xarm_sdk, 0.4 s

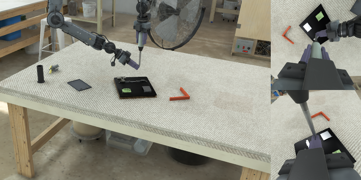R 449 -10 915, 73 43 -54, 51 -86 1, 2. L 461 0 1084, 0 1 -100, -100 0 0, 35. Base. Camera 1497 -1484 1663, -52 73 -45, 80 60 6
right.set_servo_cartesian([448.6, -10.1, 915.4, 179.4, -57.6, 31.4])
right.set_gripper_position(14)
left.set_servo_cartesian([460.9, 0.4, 1084.0, -179.9, 0.8, -90.0])
left.set_gripper_position(313)
base.move(0.0, 0.0, 0.0)

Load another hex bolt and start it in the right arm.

right.set_servo_cartesian([448.3, -11.5, 917.9, 179.4, -57.6, 33.9])
right.set_gripper_position(4)
left.set_servo_cartesian([460.9, 0.0, 1084.9, -180.0, 0.7, -90.0])
left.set_gripper_position(4)
base.move(0.0, 0.2, 0.0)
